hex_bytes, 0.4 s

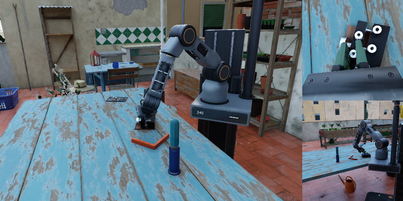R -53 448 1072, -24 64 73, 95 -1 32, 16. Base. Camera 1277, -1 32 95, 100 3 0

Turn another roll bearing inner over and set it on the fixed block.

7F87FD7FE800800800ABE800800800
